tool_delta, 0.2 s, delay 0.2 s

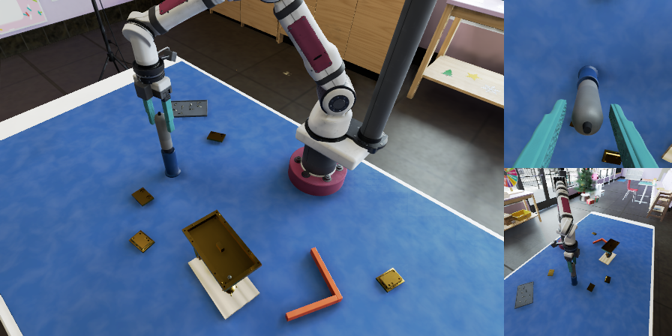R -225 534 663, 0 100 0, 86 0 -50, 50. Camera 724, 2 73 69, 100 -2 0

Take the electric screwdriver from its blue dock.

R499501551500500500500
